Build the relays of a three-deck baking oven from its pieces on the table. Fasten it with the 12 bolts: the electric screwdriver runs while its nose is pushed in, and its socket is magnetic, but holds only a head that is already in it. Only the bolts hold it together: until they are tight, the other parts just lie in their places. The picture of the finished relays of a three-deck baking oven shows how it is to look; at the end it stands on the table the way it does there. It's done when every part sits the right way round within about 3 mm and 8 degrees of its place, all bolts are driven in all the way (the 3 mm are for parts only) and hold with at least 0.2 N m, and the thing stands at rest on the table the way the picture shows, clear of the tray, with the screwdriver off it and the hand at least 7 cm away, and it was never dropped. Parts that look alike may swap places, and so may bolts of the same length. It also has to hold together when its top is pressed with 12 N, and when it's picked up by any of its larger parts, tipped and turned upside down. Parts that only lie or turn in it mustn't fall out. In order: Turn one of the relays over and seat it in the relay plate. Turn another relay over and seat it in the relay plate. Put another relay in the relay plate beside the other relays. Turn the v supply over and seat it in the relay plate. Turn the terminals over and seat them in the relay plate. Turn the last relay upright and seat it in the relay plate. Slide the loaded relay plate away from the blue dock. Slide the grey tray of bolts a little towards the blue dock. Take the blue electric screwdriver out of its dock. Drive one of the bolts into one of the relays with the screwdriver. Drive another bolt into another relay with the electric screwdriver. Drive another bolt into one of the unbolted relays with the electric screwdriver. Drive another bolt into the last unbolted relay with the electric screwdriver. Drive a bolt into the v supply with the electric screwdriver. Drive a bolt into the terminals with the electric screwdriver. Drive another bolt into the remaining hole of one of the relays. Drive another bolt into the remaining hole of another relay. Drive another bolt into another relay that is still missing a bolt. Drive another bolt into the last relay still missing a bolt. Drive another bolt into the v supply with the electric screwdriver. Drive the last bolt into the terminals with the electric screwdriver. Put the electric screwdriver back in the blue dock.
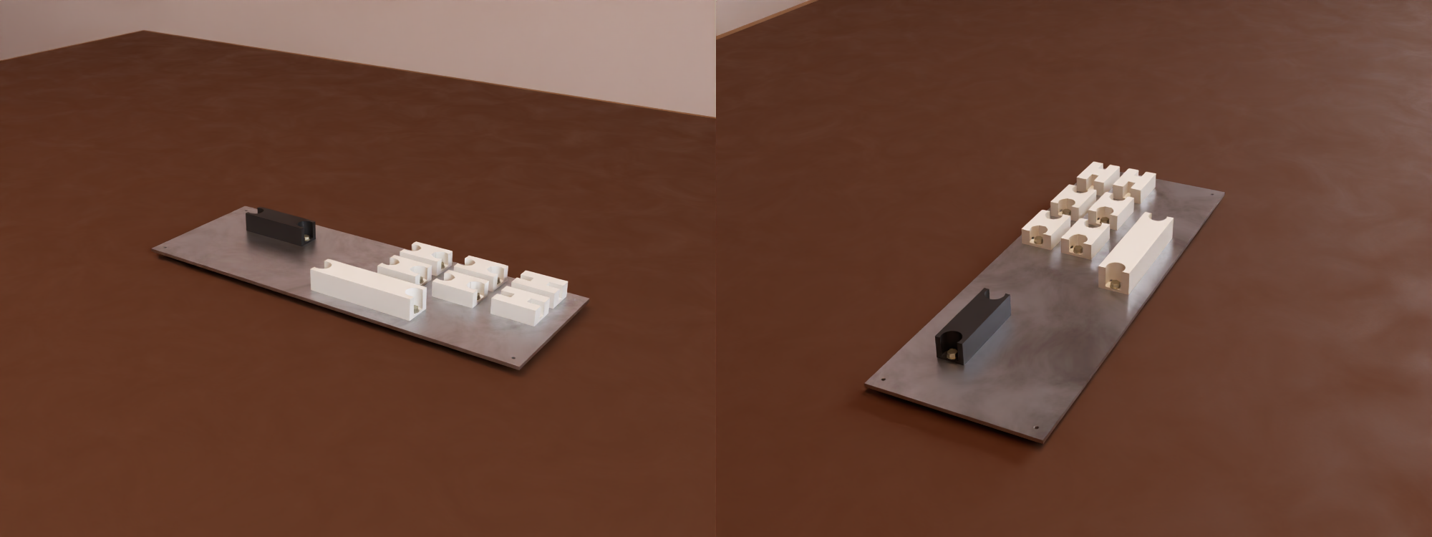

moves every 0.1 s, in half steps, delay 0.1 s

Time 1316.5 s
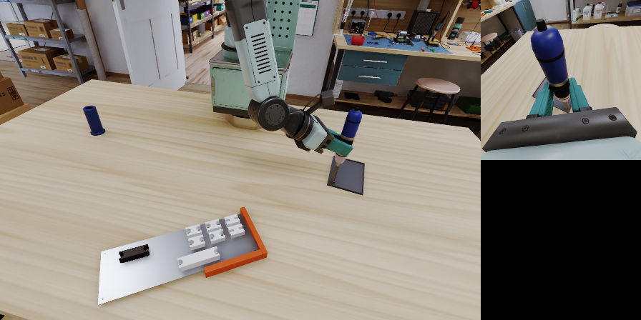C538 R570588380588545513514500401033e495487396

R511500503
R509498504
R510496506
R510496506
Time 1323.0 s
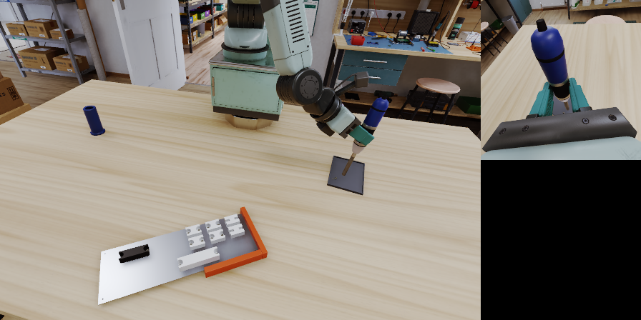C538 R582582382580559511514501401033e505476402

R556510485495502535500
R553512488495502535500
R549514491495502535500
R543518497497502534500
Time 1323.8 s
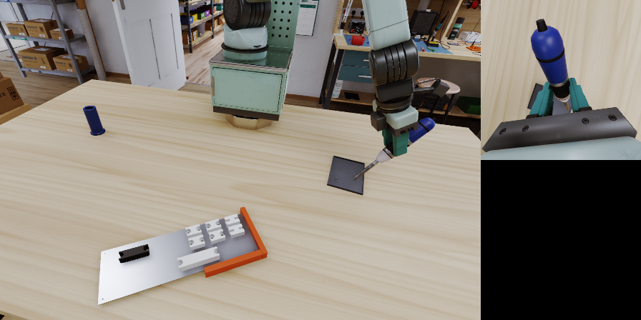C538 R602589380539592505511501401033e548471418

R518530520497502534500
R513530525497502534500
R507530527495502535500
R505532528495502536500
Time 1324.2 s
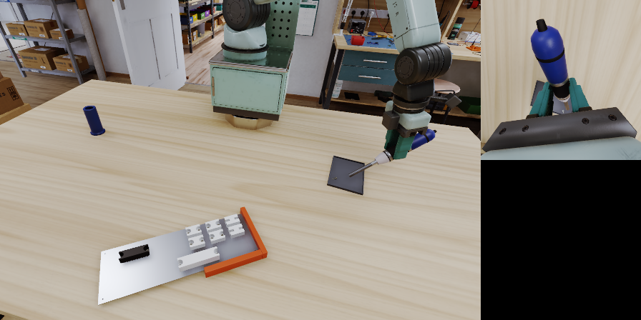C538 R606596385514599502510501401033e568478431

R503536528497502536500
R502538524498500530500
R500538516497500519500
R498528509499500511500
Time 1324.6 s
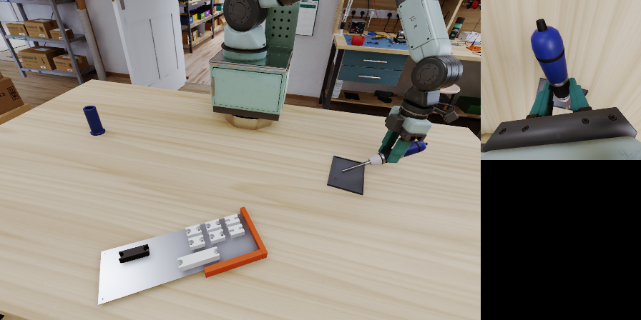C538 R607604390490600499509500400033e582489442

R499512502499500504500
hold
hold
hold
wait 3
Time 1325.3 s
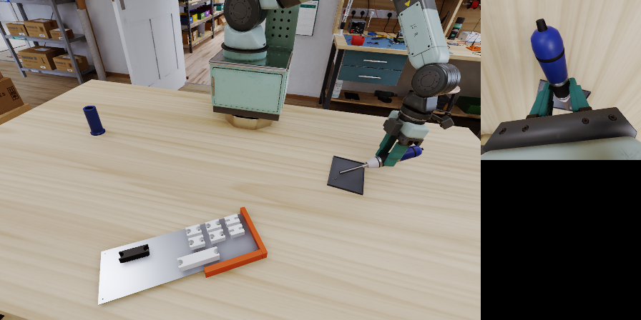C538 R606607391487599499509500400033e585493444

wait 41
R499500496500498500500
R495506491500494500500
R494510491
R497510495500498500500
R498510499
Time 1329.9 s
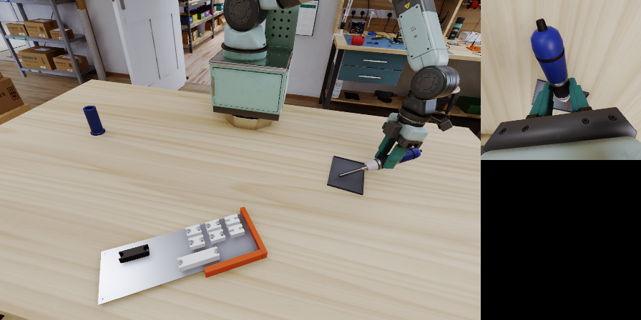C538 R605608389487599499512500401033e584494442

R498510499
R498506499
R498504501
R496502501
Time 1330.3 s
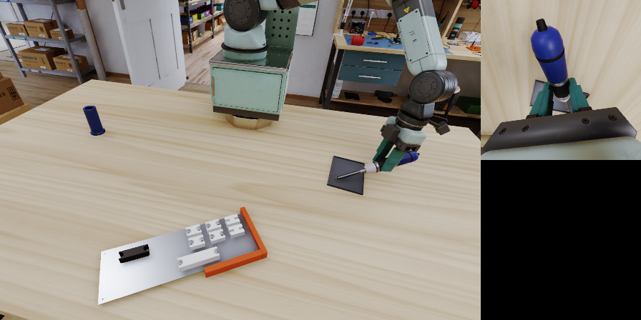C538 R605610389485599498512500401033e585496442

hold
R498502501
R496502499
R493500498
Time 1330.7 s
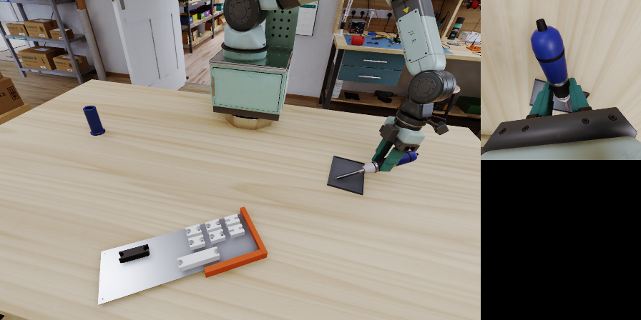C538 R604610389485599498512500401033e585496442

R491500496
R491502496
R491502496
R492500502501492496500
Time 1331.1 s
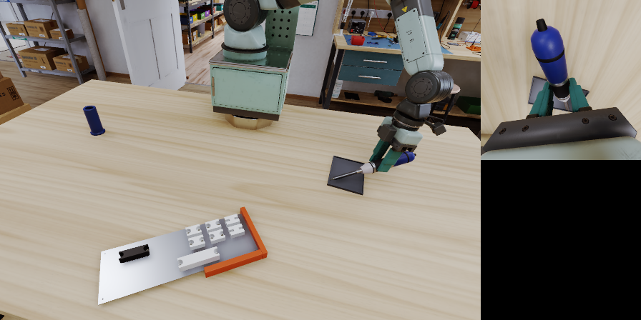C538 R602610388485599498512500401033e584495441

R493500514501482496500
R494502522499476498500
R494502524501476498500
R494500524501476496500
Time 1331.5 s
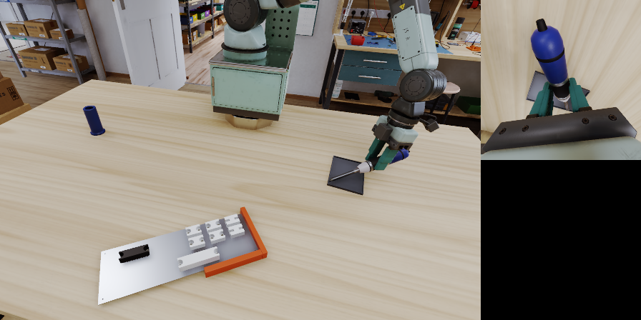C538 R600610391485599496523500403033e584492442

R490500523501476496500
R488500524501474498500
R487502522503474497500
R487502520501476498500
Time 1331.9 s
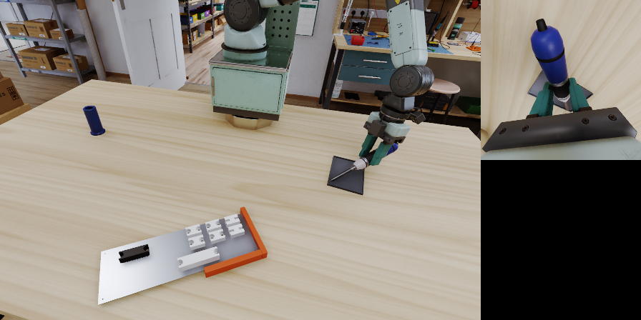C538 R598610396487599493542499409033e583488444

R487500520501476498500
R485500521503476497500
R482498517503476497500
R485500512503482497500
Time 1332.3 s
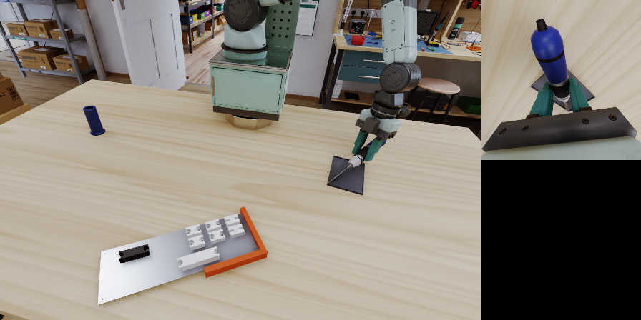C538 R594610400488599491558499419033e581484445

R489500507501490498500
hold
R497500505503498497500
R494500508504494499500
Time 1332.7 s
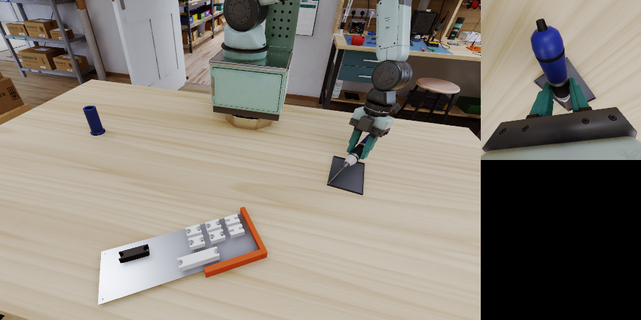C538 R592610402489599490565499424033e579482445

R491500513502488499500
R489500513501488498500
R490500511503490497500
R493500506504494499500
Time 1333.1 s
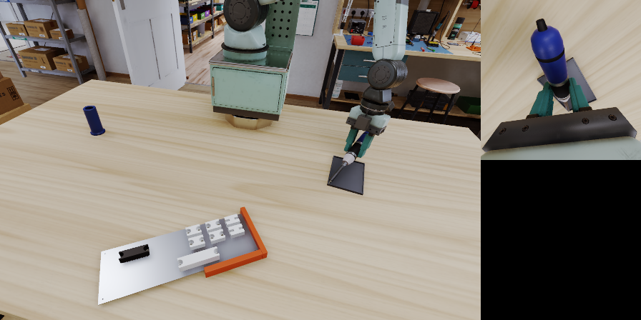C538 R590610404490599489571499429033e578480445

hold
R498502499
hold
R498500499
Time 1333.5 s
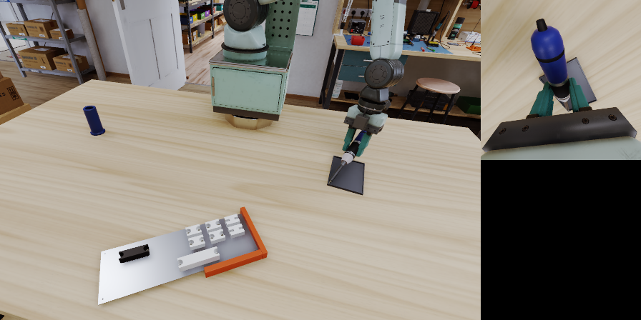C538 R589610404491599489574499432033e578480444

R498500499
R497502497
R495502497
R495502495
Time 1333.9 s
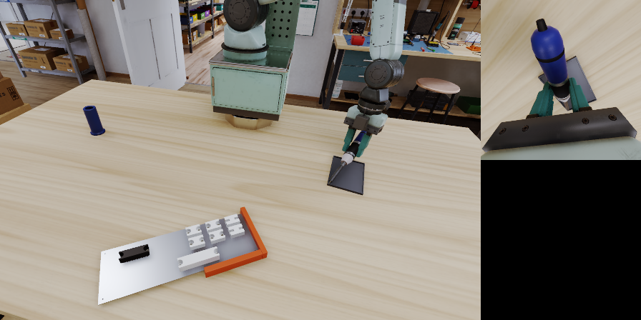C538 R589610404491599489574499432033e577480444

R494502493
hold
hold
R495502497
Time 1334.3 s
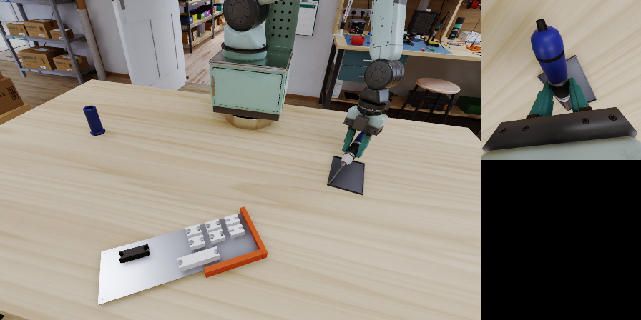C538 R589610403491599489574499432033e577479443

hold
hold
hold
R500498500
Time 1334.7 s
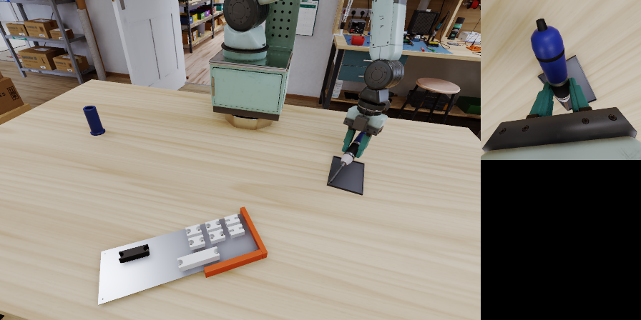C538 R588610403491599489574499432033e577479443

R504490507
R506476509
R508462508
R505468503
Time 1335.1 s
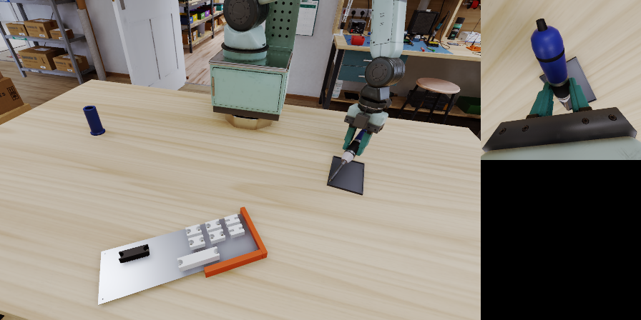C538 R589608405491599490573500432033e576478444

R502484499
hold
hold
hold
hold
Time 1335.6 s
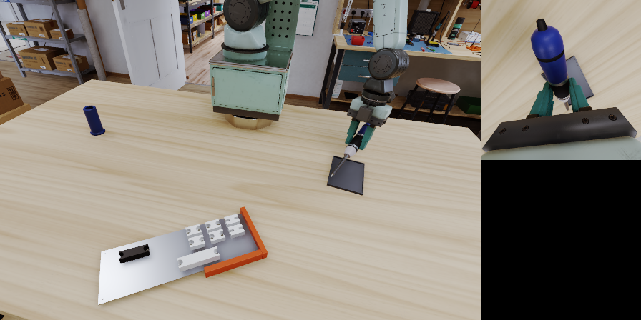C538 R590604405491599490573500432033e575475446

hold
hold
hold
hold
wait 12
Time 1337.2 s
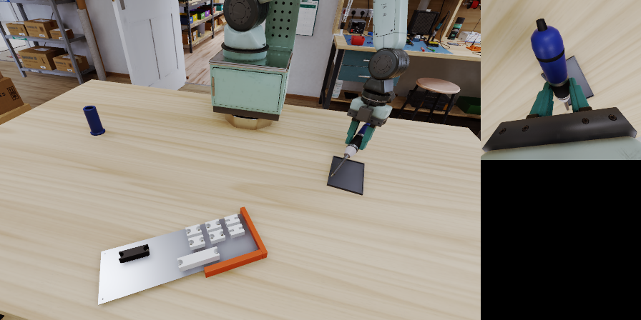C538 R590604405491599490573500432033e575475446

hold
hold
hold
hold
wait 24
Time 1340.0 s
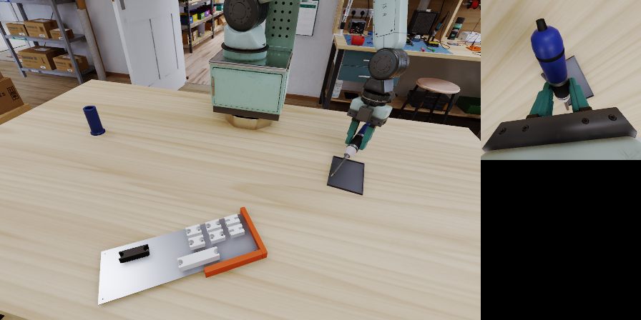C538 R590604405491599490573500432033e575475446

hold
hold
hold
hold
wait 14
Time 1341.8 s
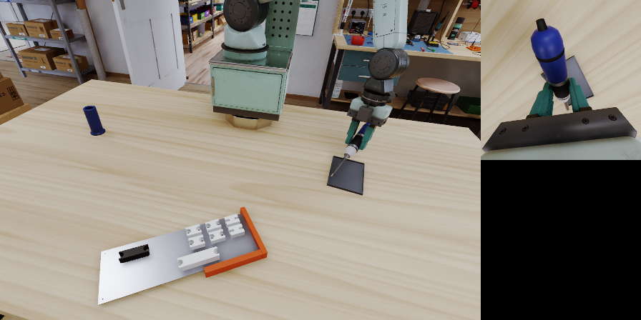C538 R590604405491599490573500432033e575475446

hold
hold
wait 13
R496498501500498500500
R484494496502494499500
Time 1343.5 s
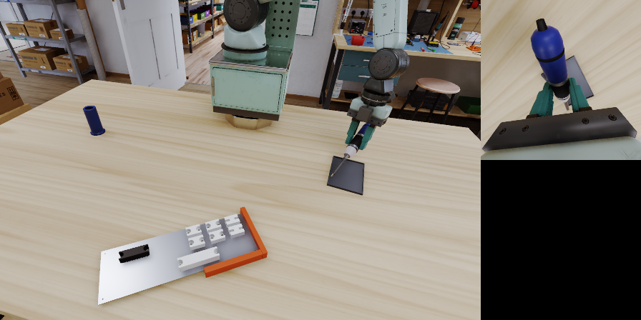C538 R590604405491599490573500432033e575475446

R468490490505488497500
R446486483509480494500
R428482478510472491500
R416480473512468491500
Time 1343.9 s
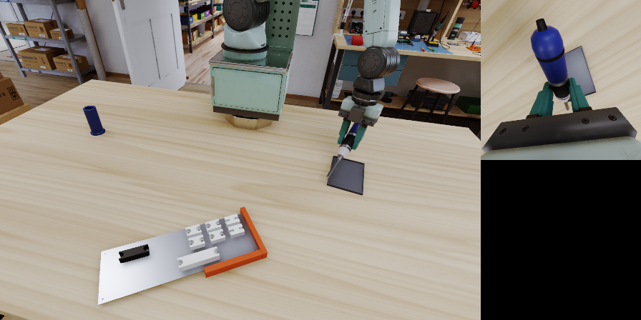C538 R581602402495600493581500442033e569471439

R418480472514468492500
R415480467515468494500
R412480464515468496500
R409480462515468496500
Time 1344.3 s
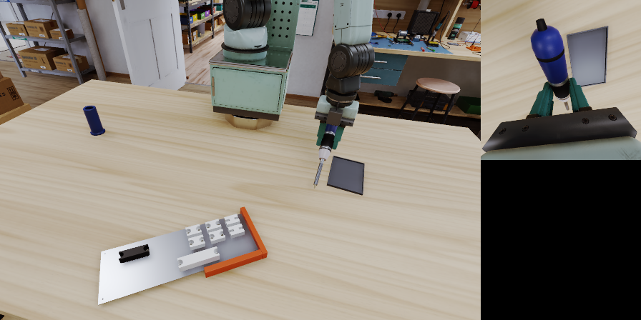C538 R562598395502600503593500463033e547465423

R411480460515468496500
R413482455516468498500
R412482451516466498500
R412482451516466498500
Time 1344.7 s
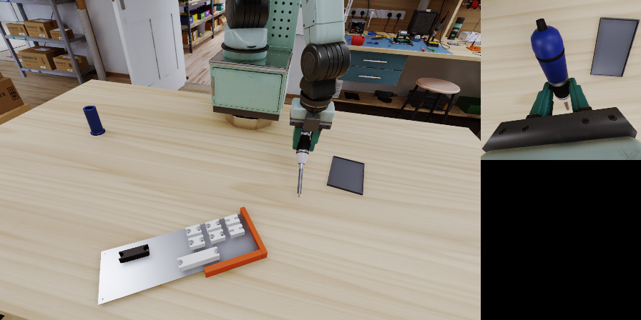C538 R543594386502599516599500488033e527465414

R417482452515468500500
R418484449515468502500
R420484449515468502500
R422484448516468504500
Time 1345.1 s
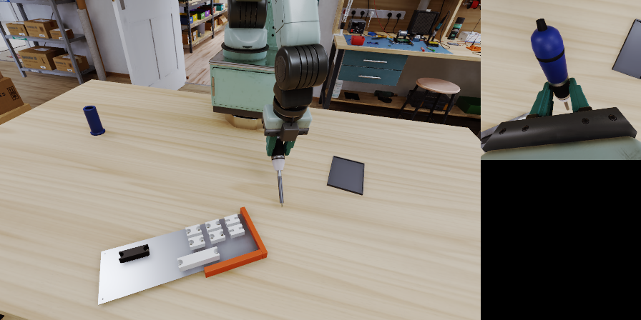C538 R524591375497596528599500513033e513469407

R422484448516468504500
R426486449514468505500
R425486445514468507500
R432486448512468507500
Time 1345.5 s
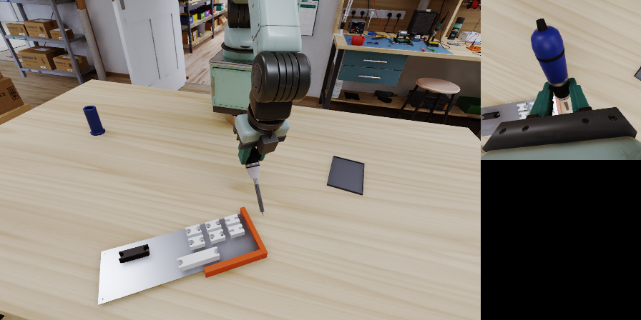C538 R507587364486592536593499537033e507476402

R432486448512468507500
R433486450513468509500
R433488450513466511500
R441488451511466511500
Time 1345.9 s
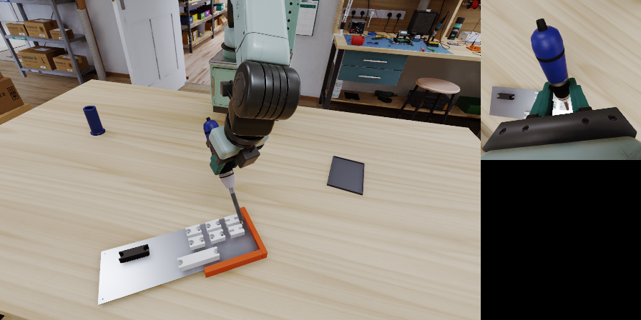C538 R493585353471587540581500559033e504486396

R441488451511466511500
R444488453509468512500
R446490454509468512500
R451490455509466512500
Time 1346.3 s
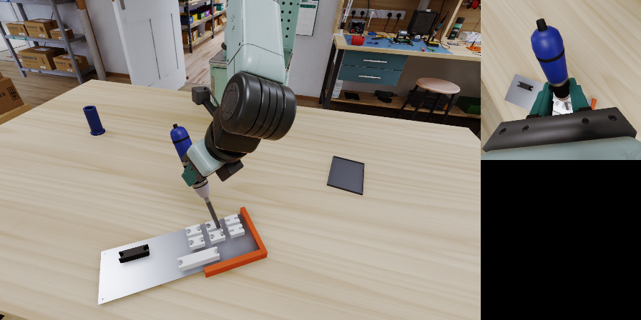C538 R480582342454581538564500577033e504496392

R449490458508466514500
R453490463506466515500
R455490464506466515500
R458490466506466515500
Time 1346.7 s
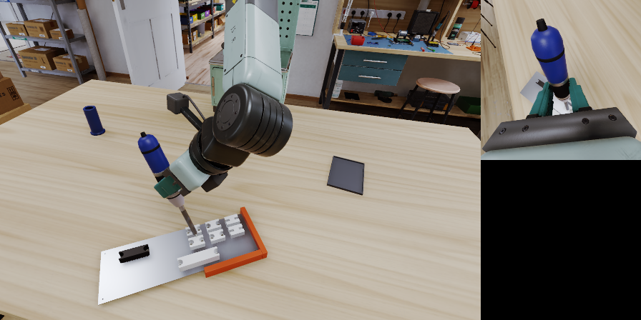C538 R469580333438573529542500591033e505502390

R458490468504466515500
R461490471502468516500
R461490471502468516500
R464494474502466516500
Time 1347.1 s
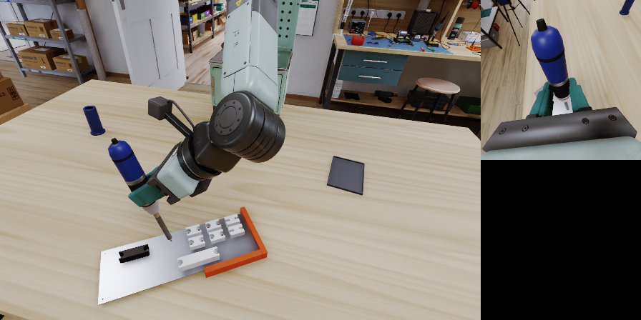C538 R460578327425564515519500598033e506503390

R463494477500466516500
R461492479500466516500
R462492481498466515500
R462494483498466515500
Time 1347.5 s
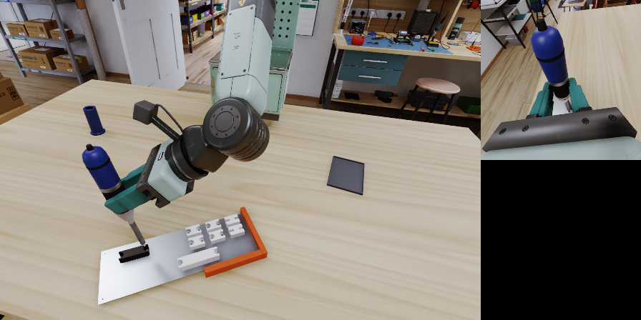C538 R451577321416554494493500600033e507499391

R468498488497470513500
R478512494499478511500
R489520497498486507500
R494516500
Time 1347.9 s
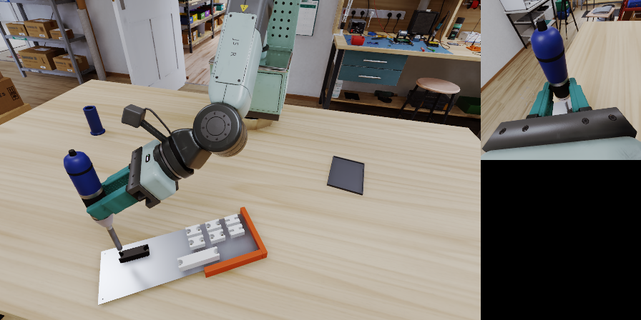C538 R445579319414546477473500596033e509497392

hold
hold
hold
hold
hold
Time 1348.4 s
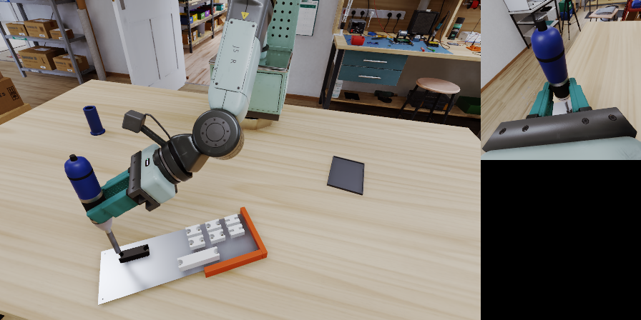C538 R444580319414545475472500596033e510498391

hold
hold
hold
hold
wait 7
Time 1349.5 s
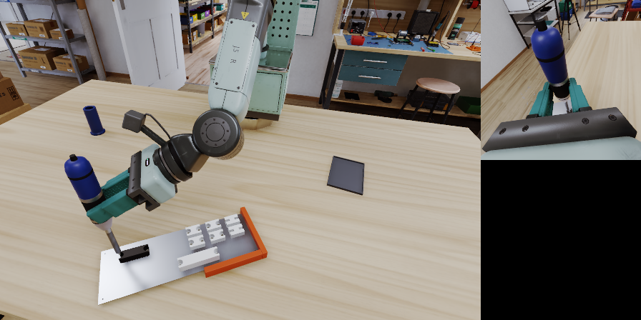C538 R444580319414545475472500596033e510498391

hold
hold
hold
hold
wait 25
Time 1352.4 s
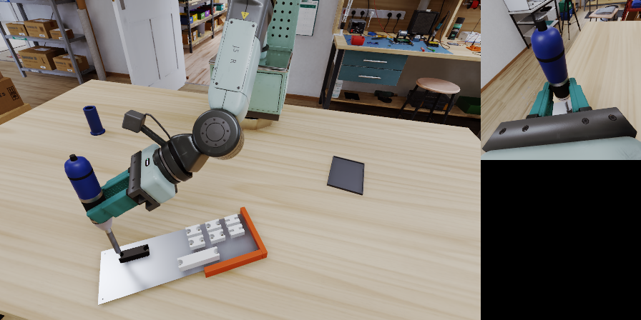C538 R444580319414545475472500596033e510498391

R501500502
R499506502
R499508502
R499510502
R501510502
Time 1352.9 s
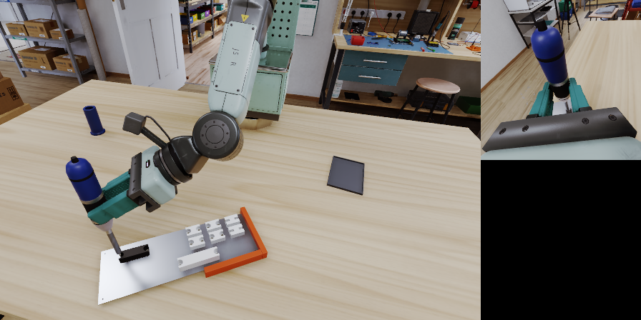C538 R444581319414545475472500596033e510499391

R500510500
R500508500
R500506500
R500504500
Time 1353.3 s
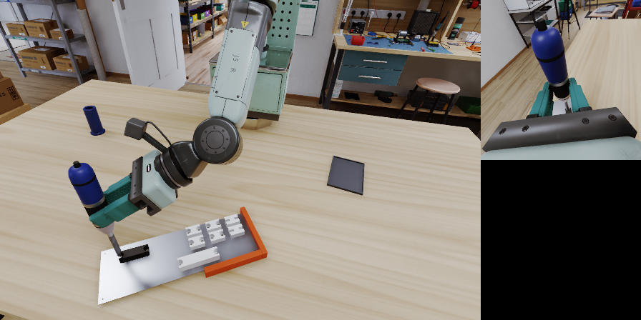C538 R444584319414545475472500596033e510501391

R500504500
R500504500
R500504500
R500504500
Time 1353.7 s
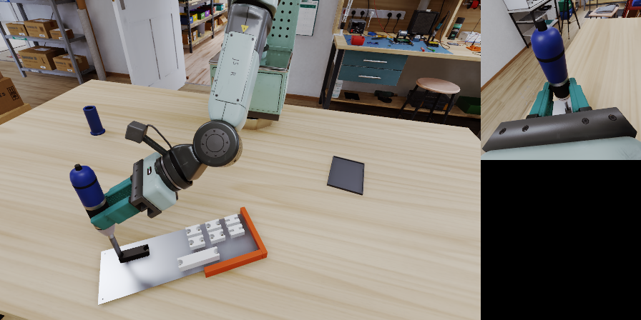C538 R444585319414545475472500596033e510502390

R502506499
hold
hold
hold
